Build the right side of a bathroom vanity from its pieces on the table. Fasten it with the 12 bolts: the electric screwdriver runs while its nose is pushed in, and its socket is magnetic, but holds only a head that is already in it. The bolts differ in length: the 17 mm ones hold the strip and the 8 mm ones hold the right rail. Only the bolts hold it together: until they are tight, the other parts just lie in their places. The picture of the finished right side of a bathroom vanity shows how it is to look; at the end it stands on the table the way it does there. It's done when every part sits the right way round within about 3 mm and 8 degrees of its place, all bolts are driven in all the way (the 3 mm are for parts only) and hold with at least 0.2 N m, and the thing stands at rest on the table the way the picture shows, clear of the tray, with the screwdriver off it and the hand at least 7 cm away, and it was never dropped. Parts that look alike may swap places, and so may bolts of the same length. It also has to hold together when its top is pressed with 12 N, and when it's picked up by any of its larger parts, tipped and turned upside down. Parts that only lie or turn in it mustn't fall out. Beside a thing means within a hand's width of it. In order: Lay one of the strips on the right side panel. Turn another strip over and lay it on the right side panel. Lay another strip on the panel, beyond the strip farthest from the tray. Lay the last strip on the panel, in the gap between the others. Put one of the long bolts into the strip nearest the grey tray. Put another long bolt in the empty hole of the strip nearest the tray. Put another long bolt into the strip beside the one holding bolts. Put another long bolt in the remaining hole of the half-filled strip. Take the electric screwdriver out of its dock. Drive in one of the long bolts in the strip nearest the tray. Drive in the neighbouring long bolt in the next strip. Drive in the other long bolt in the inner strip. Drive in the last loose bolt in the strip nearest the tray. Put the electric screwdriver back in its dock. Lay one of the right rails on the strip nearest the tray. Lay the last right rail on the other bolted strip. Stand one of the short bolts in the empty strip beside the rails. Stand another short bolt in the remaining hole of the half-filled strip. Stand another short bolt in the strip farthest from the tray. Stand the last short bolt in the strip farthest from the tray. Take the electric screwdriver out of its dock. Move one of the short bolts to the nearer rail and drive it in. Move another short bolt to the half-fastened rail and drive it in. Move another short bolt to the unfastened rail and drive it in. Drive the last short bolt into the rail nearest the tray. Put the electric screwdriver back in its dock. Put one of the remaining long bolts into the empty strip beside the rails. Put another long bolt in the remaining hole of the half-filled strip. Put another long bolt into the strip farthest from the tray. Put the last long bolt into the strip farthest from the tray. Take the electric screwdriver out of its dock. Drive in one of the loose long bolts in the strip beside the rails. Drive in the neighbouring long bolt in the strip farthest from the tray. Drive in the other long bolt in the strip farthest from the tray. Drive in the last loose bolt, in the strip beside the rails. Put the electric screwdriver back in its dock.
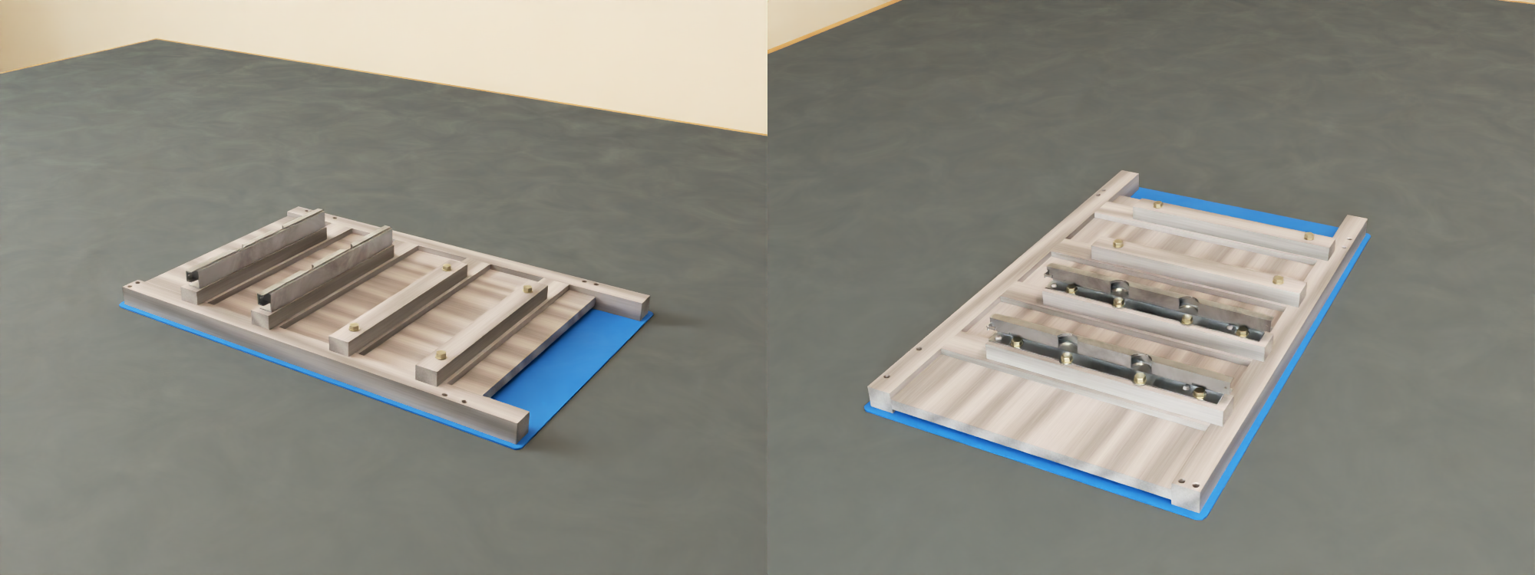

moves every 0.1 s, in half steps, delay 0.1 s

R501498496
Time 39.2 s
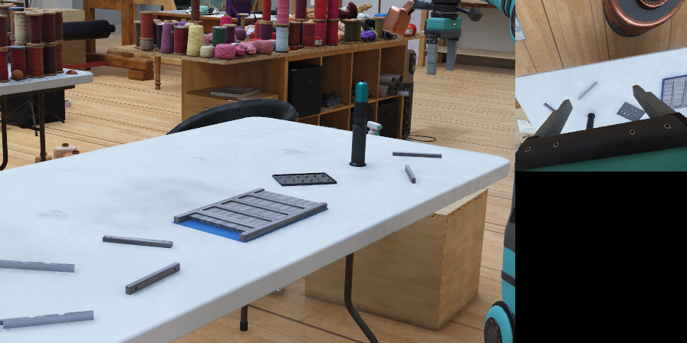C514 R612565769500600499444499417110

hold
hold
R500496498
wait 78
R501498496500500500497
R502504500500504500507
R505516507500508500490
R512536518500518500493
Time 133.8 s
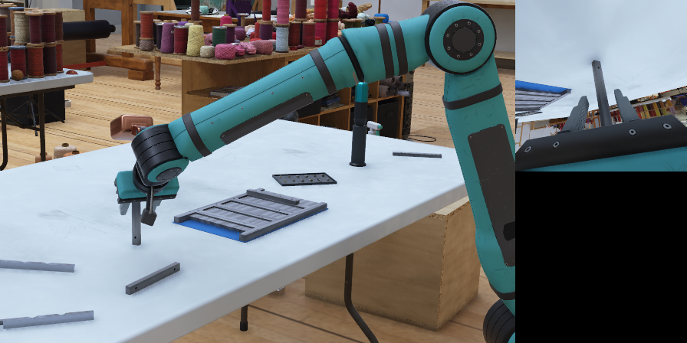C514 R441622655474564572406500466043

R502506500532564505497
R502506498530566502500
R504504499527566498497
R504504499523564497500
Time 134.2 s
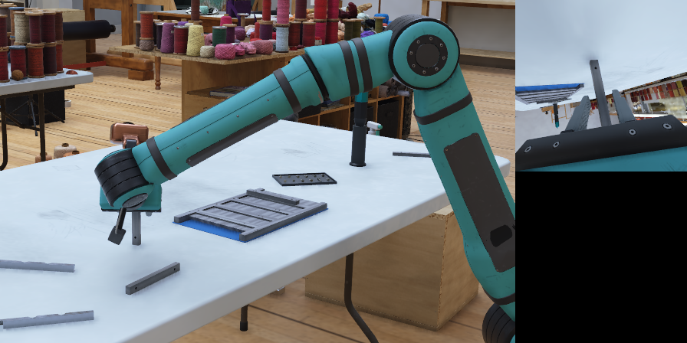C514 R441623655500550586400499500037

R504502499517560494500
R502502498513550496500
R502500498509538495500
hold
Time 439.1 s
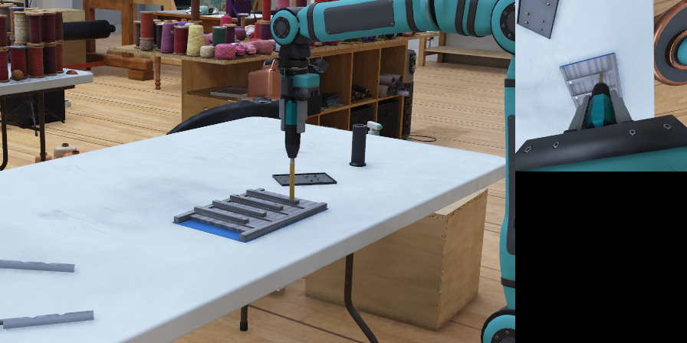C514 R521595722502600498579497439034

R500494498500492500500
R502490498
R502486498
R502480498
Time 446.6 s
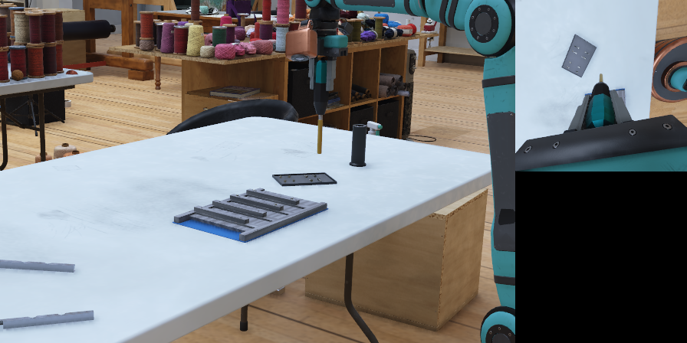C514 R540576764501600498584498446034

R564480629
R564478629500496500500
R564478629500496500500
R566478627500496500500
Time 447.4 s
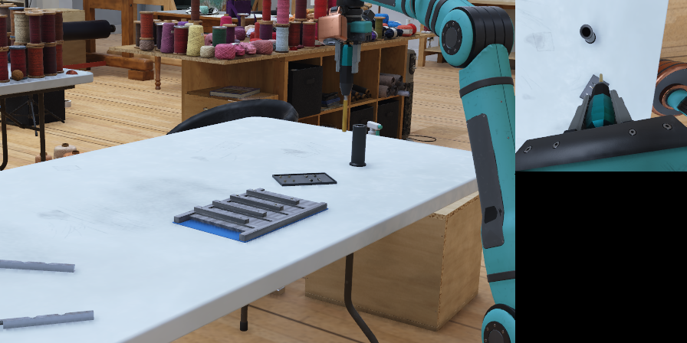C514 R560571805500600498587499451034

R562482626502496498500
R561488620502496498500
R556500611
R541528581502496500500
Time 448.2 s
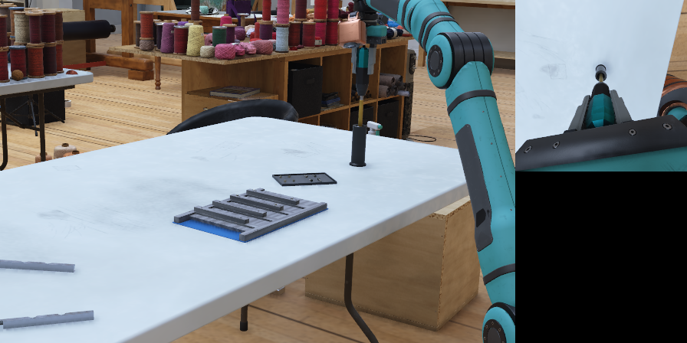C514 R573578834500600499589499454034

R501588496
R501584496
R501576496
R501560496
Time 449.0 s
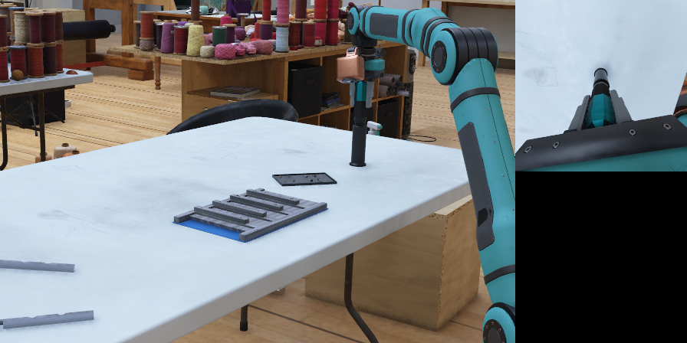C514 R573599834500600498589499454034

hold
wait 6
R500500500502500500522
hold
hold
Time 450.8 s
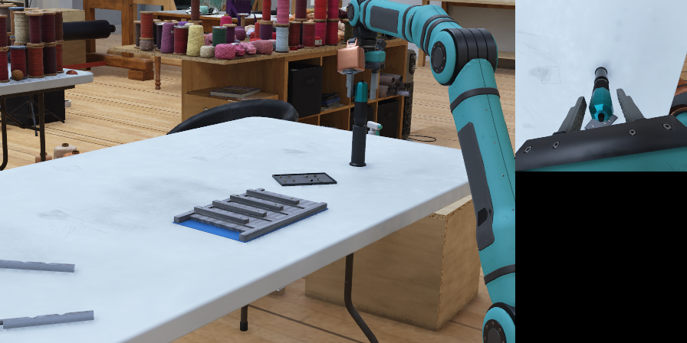C514 R573591834500600499589499454056

R501410496
R501424496
R501442496
R501460496
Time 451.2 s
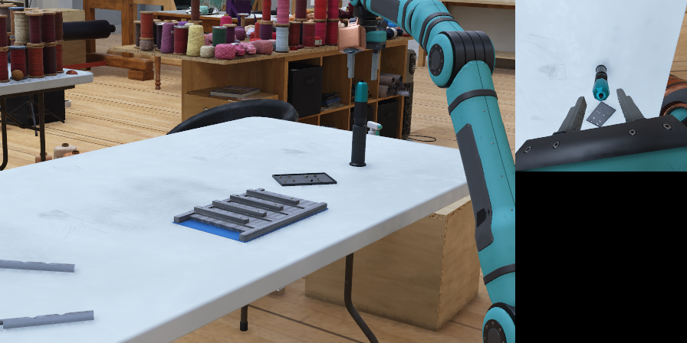C514 R572578834500600499589499454056

hold
hold
hold
hold
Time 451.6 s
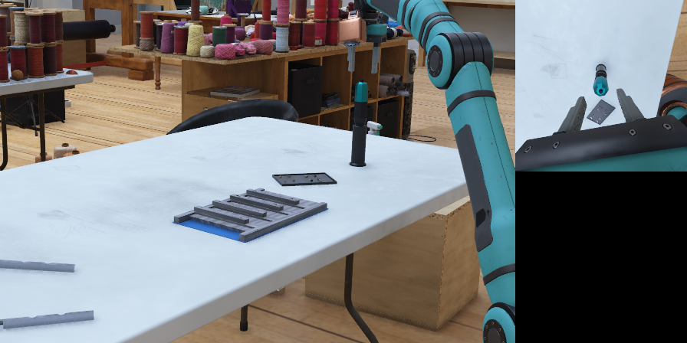C514 R572575834500600499589499454056

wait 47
R497496492500502500500
R488500482
R475504466500506500500
R457508447500508500500
R440512428500512500503
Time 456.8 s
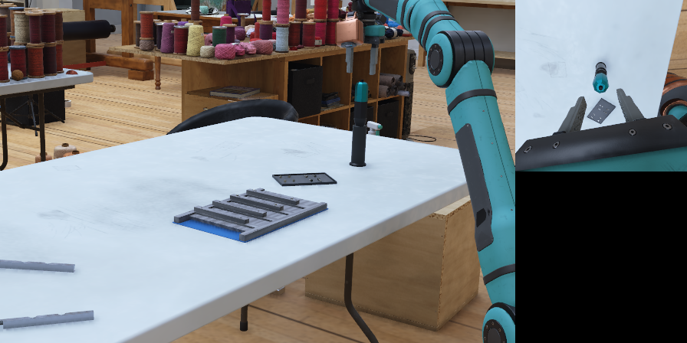C514 R570576831500600499588499453056

R424518412500516500500
R416522401500518500494
R411524392500518500500
R407526387500518500500
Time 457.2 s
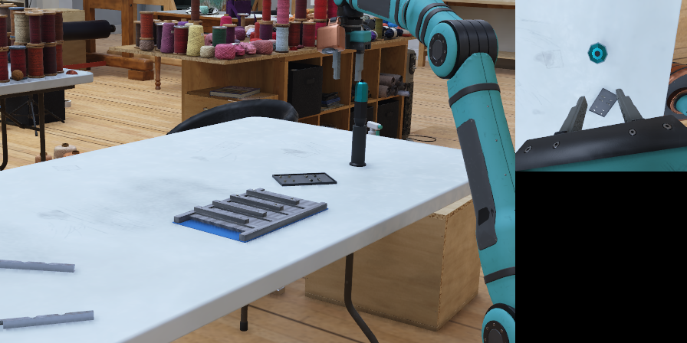C514 R559579818501600499584499445053

R405526387500518500500
R405528387500518502500
R407526389500520502500
R407526389500520502497
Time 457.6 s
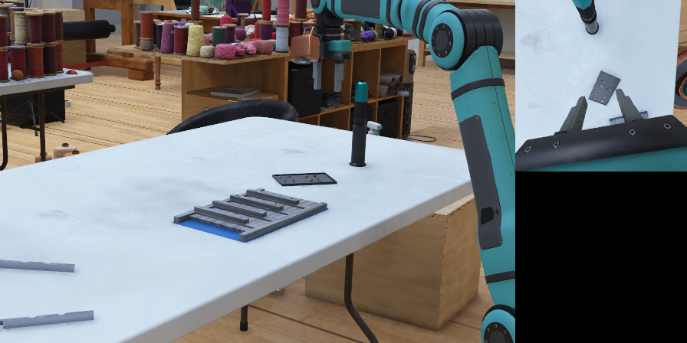C514 R544584801501600499578498437053

R407526387500520502500
R407526387500518500500
R407526387500518500500
R407526389500518500500
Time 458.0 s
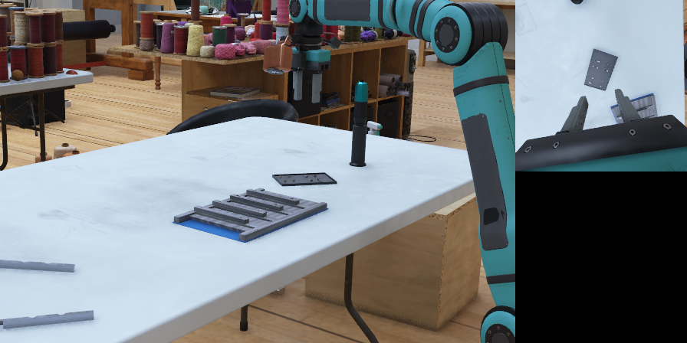C514 R530588784501600499571499429050

R407526389500518502500
R407526389500518502497
R407526389500520502500
R405526391500520502500
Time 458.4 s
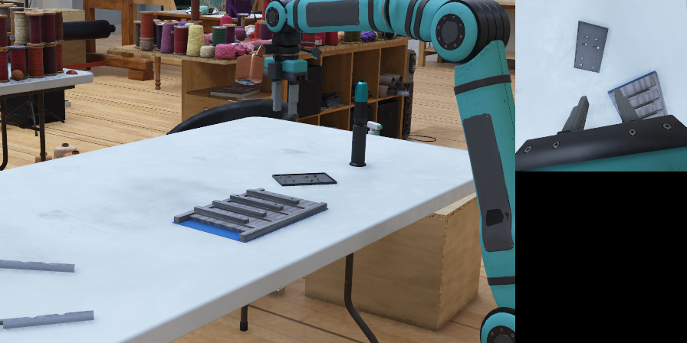C514 R516593767501600499563499422047

R405524389500520502500
R405526389500518502500
R405526387500518502500
R405526389500518500497
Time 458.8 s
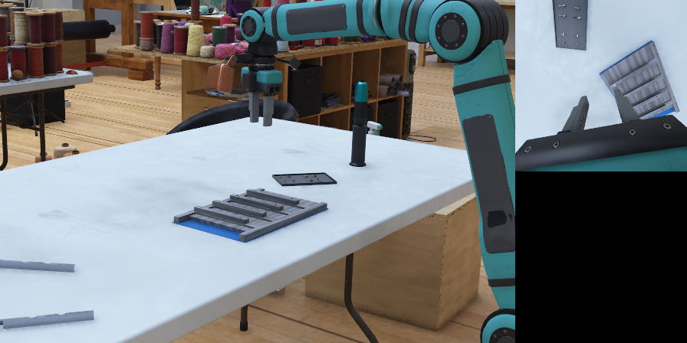C514 R501597750501600500554499416047

R407526389500520500500
R407526389500520500500
R407526389500518502500
R407526389500518502500
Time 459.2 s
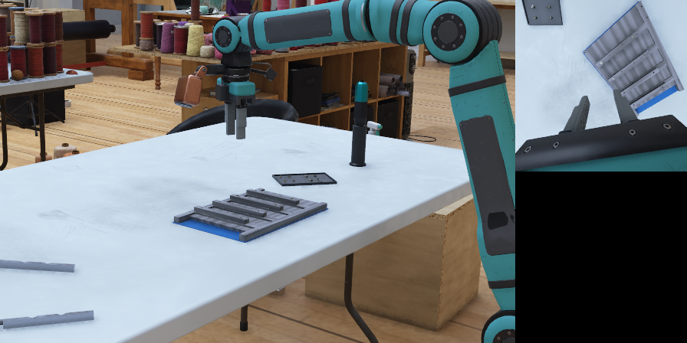C514 R486602733502600500545499411044

R407526389498518502500
R407526389498520502497
R407526389498520502507
R407528389500518502500
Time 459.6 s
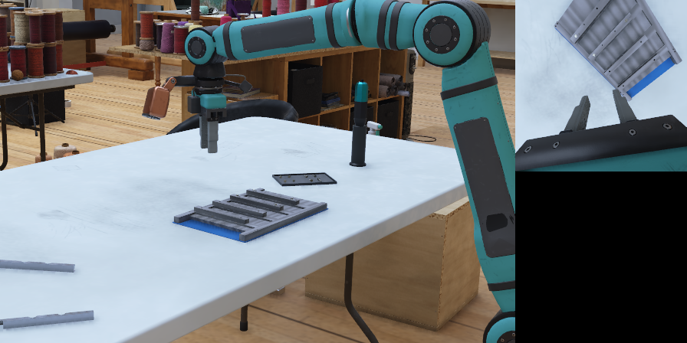C514 R472607716502600500536499407041

R407528389500518502500
R405530389500518500500
R405528389500520500500
R405526389500520500496
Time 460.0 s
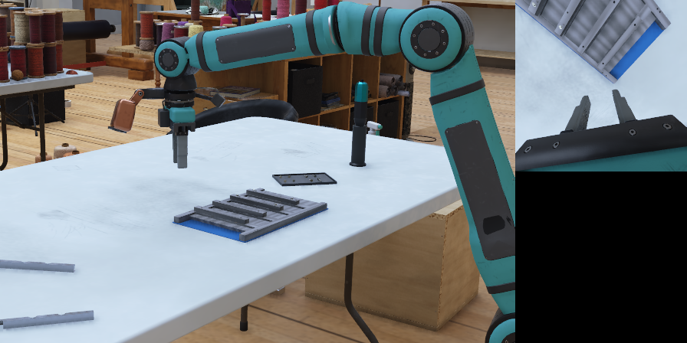C514 R457611699502600500526500403041

R407526389500520502500
R409526392500518502500
R409528394498518502500
R409528394498518502500
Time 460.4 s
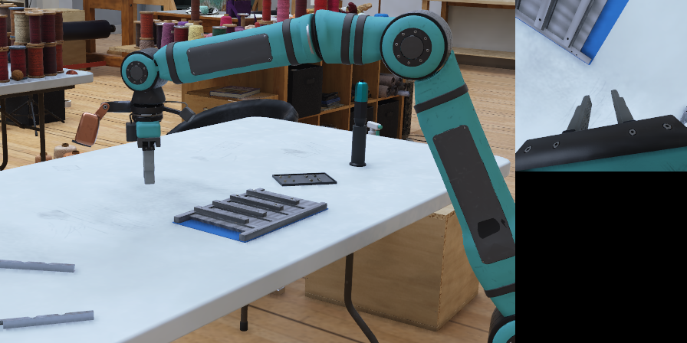C514 R442616681502600500516500401037

R409526394498520502500
R409524392500520502497
R407524391500518500507
R407526391500518500500
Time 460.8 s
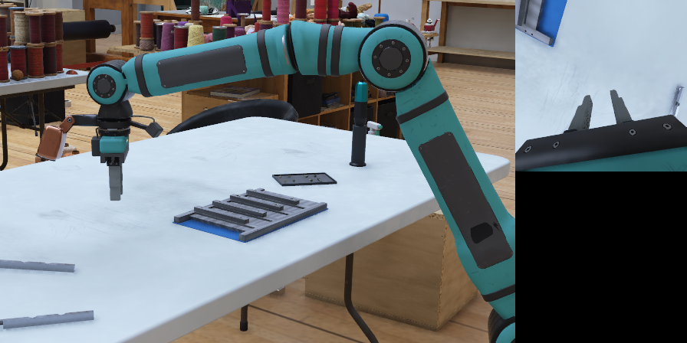C514 R428620665501600500505500400034

R407528391500518500500
R412530394500518502500
R421530404500516502500
R438534424500514502503
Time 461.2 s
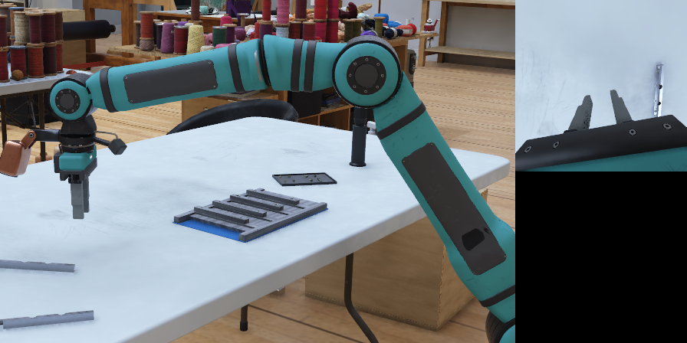C514 R413625648502600501495501400034

R461538452
R479534475498504502496
R494522489
hold
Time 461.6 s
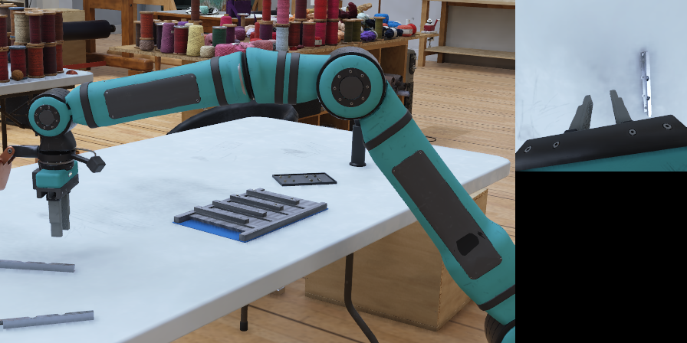C514 R407631640502600500491500400033

hold
R502498500
hold
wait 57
R502496498500500500503
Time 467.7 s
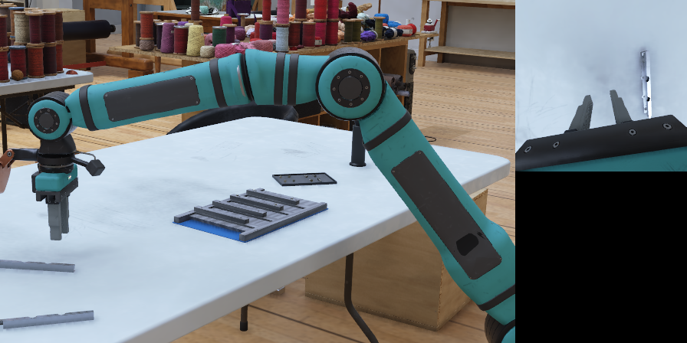C514 R406632640501600500491500400033

R500498488
R496498473500500500493
R491500454
R485502437
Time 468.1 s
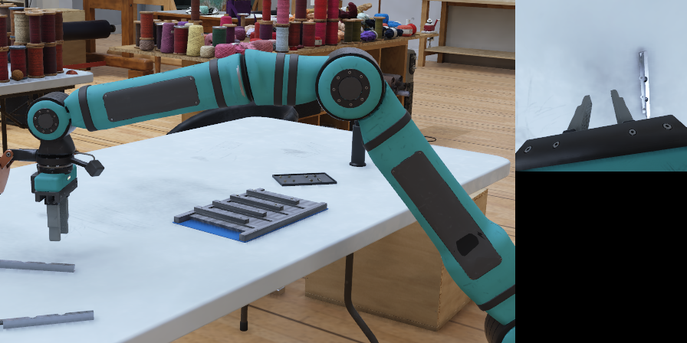C514 R406632638501600500491500400029

R481502424
R479504420500500500496
R479506420
R481510424500498500500
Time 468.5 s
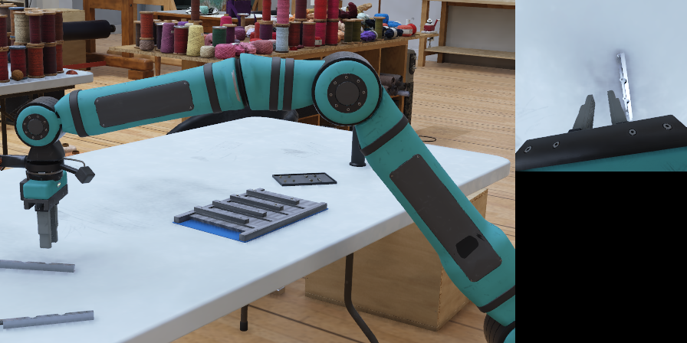C514 R403633628501600500490500400025

R486518443
R493526465
R498528484
R501524494
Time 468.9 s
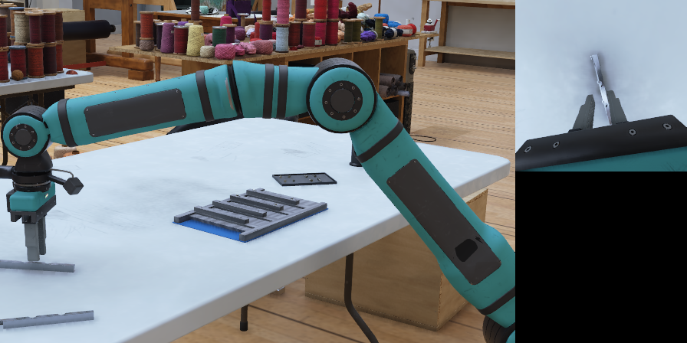C514 R401636618502600500491500400025

hold
hold
hold
R502498500500500500475
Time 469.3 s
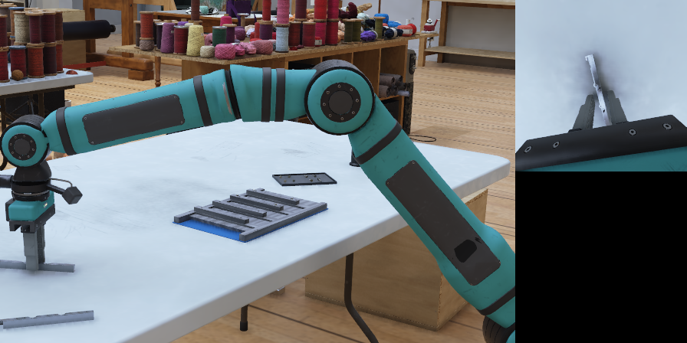C514 R400639617502600500491500400025

hold
hold
hold
hold
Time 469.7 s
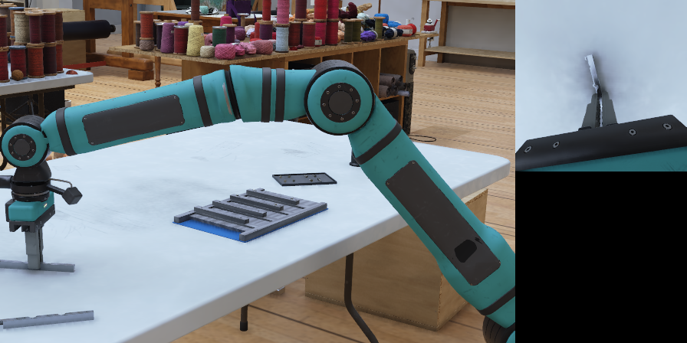C514 R400639617502600500491500400005

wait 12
R502494500
R504480503
R509464507500502500500
R527450524500504502500
R546448543500506502500
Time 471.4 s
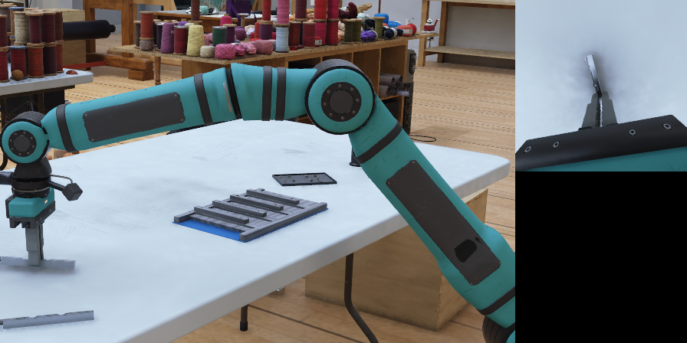C514 R401637617502600500491500400005

R569460565500510500500
R585472581500512500500
R594484591500514500500
R599488597500514500500
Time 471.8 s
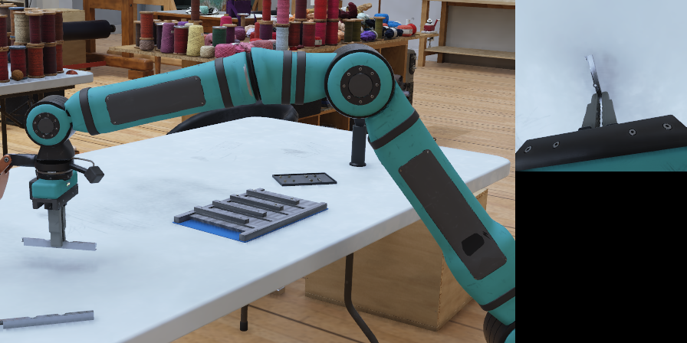C514 R411631627501600500486500401005

R601488598500514500500
R601490600500514498500
R601490600502514498500
R600492602502514498500
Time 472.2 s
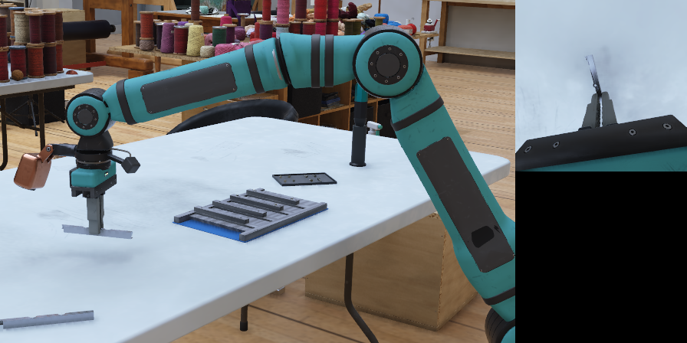C514 R426630643501600499478500402005

R600492602502514500500
R603490600500514500500
R603490598500514500500
R603490598500514500500
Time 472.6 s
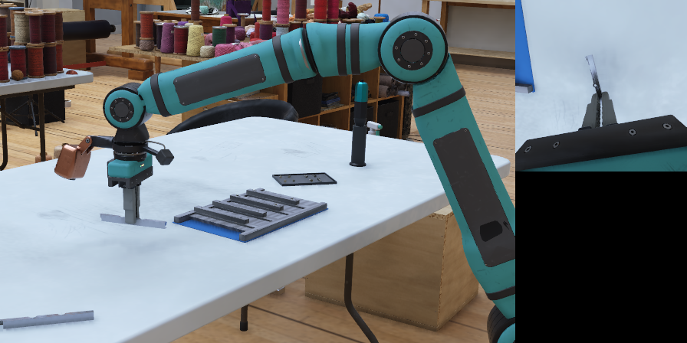C514 R441629659501600499471500404005

R601490598500514498500
R601492600500514498500
R601490600500514498500
R601490600502514500500
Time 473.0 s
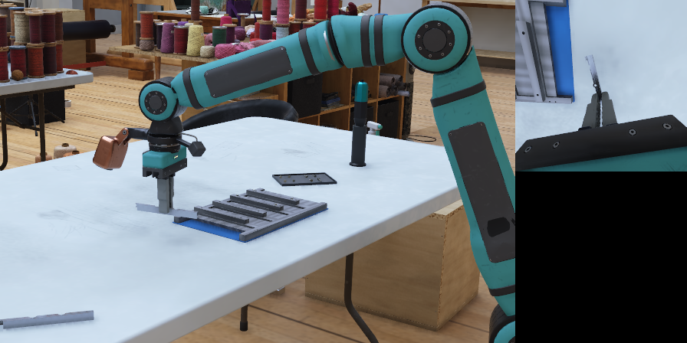C514 R456628674502600499463500407005

R601490600502514500500
R599492599502514500500
R599492599500514498500
R599492599500514498500
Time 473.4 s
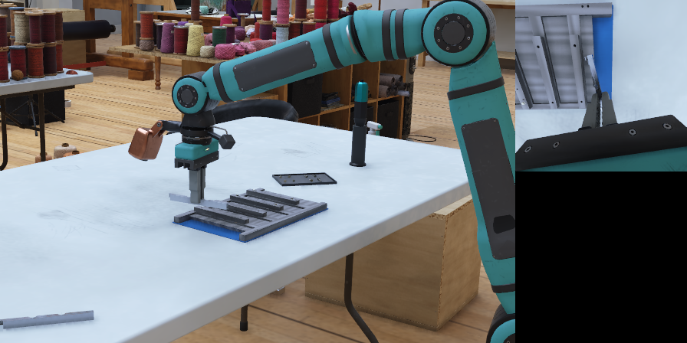C514 R471627690501600499456500410005

R601490600500514498500
R601488598502514500500
R601488598502514500500
R601490598502514500500
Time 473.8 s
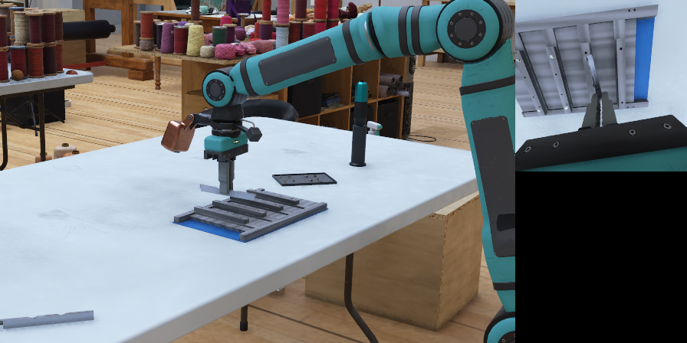C514 R486626705501600499449500414005

R599492597500514498500
R597494595500514498500
R588500586500512498500
R574508572500510500500
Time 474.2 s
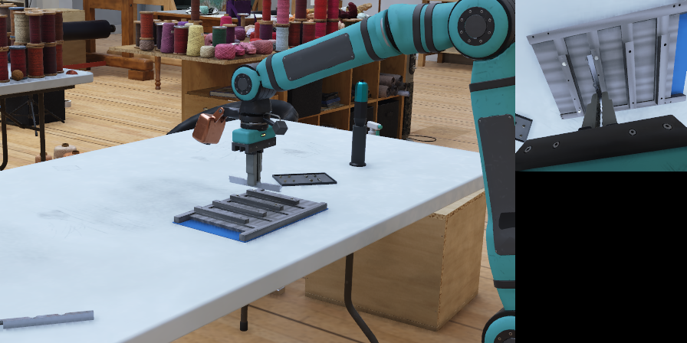C514 R501626721501600498443500418005

R552522548
R530528529502504500500
R516524513
hold
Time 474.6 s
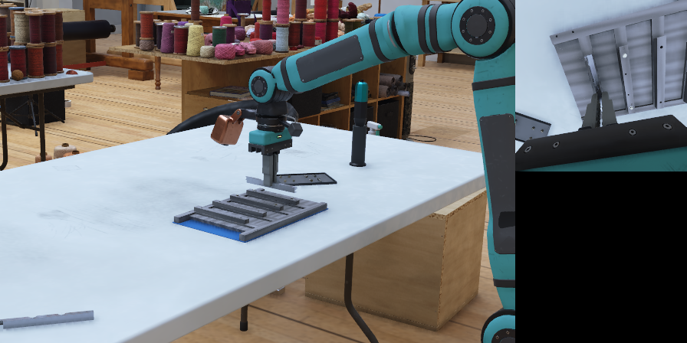C514 R509629729501600498440499420005

hold
hold
R500498498
hold
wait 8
